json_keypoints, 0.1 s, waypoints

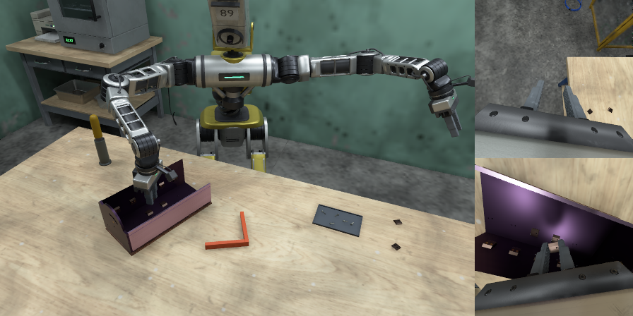R 524 -287 89, -8 -6 -100, 96 -29 -6, 19. L 451 694 261, 37 44 -82, 76 -65 0, 39. Base. Camera 1364 -76 824, -82 6 -58, 7 100 1
{"right": {"points": [533.1, -280.1, 208.4, 505.3, -281.5, 90.1, 542.2, -292.5, 87.8]}, "left": {"points": [406.4, 641.6, 359.1, 473.3, 674.8, 260.7, 428.5, 713.1, 260.8]}, "base": [0.0, 0.0, 0.000]}

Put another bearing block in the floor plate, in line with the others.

{"right": {"points": [561.7, -314.0, 202.3, 542.6, -318.3, 83.5, 558.3, -331.4, 83.2]}, "left": {"points": [406.4, 641.6, 359.5, 473.3, 674.8, 261.1, 428.5, 713.2, 261.2]}, "base": [0.1, 0.0, 0.000]}
